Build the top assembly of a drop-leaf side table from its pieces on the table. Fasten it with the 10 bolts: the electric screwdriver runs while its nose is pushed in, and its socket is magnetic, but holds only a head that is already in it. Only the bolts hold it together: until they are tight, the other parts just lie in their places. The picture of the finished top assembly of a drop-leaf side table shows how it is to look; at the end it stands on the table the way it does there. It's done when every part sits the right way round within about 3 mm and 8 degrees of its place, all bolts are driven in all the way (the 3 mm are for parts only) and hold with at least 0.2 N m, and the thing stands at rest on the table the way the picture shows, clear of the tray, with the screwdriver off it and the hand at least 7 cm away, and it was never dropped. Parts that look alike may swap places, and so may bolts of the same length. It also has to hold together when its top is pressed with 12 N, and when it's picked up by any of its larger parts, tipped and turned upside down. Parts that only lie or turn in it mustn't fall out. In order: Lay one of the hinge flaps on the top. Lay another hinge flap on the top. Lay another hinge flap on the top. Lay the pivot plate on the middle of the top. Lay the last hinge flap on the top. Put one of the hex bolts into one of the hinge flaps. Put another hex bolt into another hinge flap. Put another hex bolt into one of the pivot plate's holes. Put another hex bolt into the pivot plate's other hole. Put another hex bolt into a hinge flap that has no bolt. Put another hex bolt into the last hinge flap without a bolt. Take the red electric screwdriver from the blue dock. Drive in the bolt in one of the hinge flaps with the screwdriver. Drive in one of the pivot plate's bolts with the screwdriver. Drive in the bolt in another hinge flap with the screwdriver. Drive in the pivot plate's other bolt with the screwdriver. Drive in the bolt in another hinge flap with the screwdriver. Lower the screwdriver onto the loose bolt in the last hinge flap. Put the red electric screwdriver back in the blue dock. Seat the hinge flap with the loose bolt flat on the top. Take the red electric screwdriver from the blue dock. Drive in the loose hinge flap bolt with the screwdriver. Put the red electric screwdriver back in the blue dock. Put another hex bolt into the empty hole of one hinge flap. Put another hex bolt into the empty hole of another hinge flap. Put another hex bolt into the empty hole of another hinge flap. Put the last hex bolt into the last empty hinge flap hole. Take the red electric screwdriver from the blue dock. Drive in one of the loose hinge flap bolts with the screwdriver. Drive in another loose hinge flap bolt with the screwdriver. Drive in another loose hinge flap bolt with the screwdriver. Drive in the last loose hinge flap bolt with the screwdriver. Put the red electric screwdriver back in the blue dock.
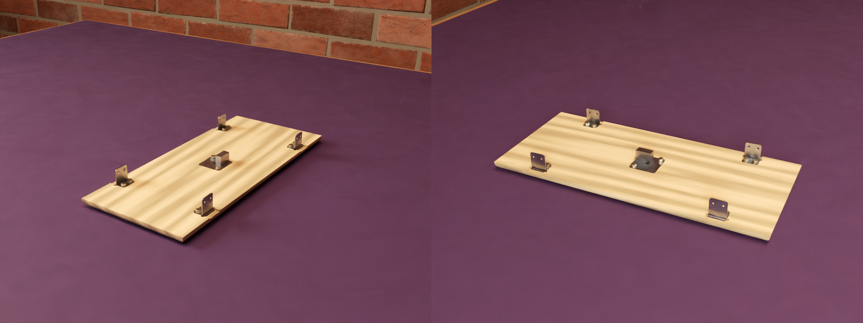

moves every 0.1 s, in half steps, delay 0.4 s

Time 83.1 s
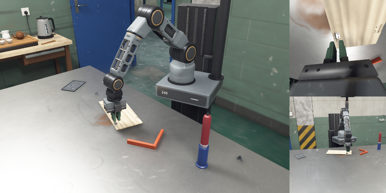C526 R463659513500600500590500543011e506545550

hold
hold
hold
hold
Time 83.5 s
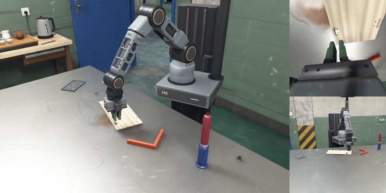C526 R463658512500600500590500543011e507545550

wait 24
R499502502500500500503
R496506505499500502500
R491514508497502503500
R489526514497502503500
R490532515499502504500
R492530509
R496522502499500502500
R497514500
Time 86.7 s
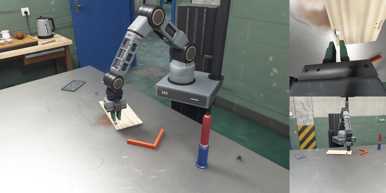C526 R462659513499600500591501542014e506546550

R500506500
hold
hold
R500500500500500500486
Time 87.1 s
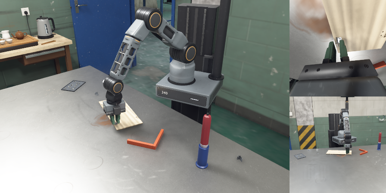C526 R461666515497600498591503542014e503549549

hold
hold
hold
hold
hold
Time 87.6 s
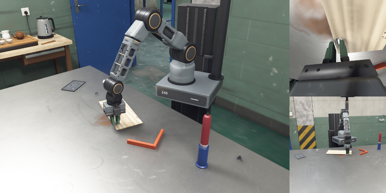C526 R461666515497600498591503542014e503549549

hold
hold
hold
hold
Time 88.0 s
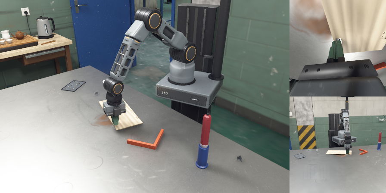C526 R461666515497600498591503542000e503549549

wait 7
R500498500
R500490500
R505482497501500506500
R516474490504498514500
R524474481505498519500
R523478478505498522500
R520486482504498517500
R513494487504498511500
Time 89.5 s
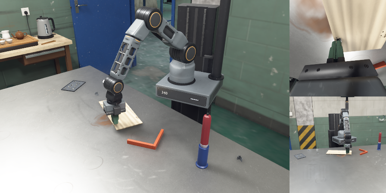C526 R462663514494600499591506542000e506546549

R505498494502500507500
R501498498500500503500
hold
R500500500
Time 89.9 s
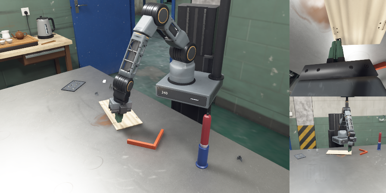C526 R466659510481598502588516544000e512543547

hold
hold
hold
hold
